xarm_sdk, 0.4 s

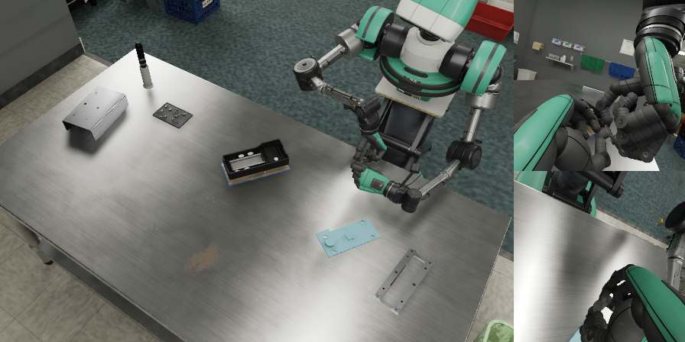R 493 -10 161, 57 -2 -82, -71 49 -51, 6, tips 17 32 106, 18 62 108, 7 44 68, -10 41 61, -21 40 55. L 496 -19 148, -58 -71 -39, -58 70 -42, 1, tips 18 -35 106, 18 -59 108, 6 -44 67, -10 -41 59, -21 -40 54. Base. Camera 1529 248 1349, -53 -35 -77, -55 83 -1
right.set_servo_cartesian([493.2, -10.3, 160.9, -148.2, 15.7, -115.5])
right.set_gripper_position(56)
right.move_thumb(17.2, 31.6, 106.0)
right.move_index(17.8, 62.4, 107.6)
right.move_middle(6.5, 43.6, 68.3)
right.move_ring(-9.6, 41.2, 61.1)
right.move_little(-21.0, 40.2, 55.2)
left.set_servo_cartesian([495.9, -18.7, 148.0, -133.1, -54.8, 178.4])
left.set_gripper_position(13)
left.move_thumb(17.8, -35.1, 106.5)
left.move_index(18.4, -58.8, 107.7)
left.move_middle(6.5, -44.3, 66.7)
left.move_ring(-9.6, -41.3, 59.3)
left.move_little(-21.3, -40.4, 53.8)
base.move(0.0, 0.0, 0.0)

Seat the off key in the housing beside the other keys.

right.set_servo_cartesian([493.3, -10.4, 161.1, -148.2, 15.6, -115.5])
right.set_gripper_position(27)
right.move_thumb(17.4, 33.6, 105.8)
right.move_index(17.8, 59.7, 106.6)
right.move_middle(6.5, 43.7, 68.2)
right.move_ring(-9.7, 41.3, 60.9)
right.move_little(-20.8, 40.2, 55.2)
left.set_servo_cartesian([495.8, -18.6, 147.9, -133.2, -54.8, 178.5])
left.set_gripper_position(0)
left.move_thumb(18.2, -37.9, 105.2)
left.move_index(18.8, -56.2, 106.5)
left.move_middle(6.5, -43.9, 66.8)
left.move_ring(-9.8, -41.2, 59.1)
left.move_little(-20.5, -39.5, 54.5)
base.move(0.0, 0.2, 0.0)
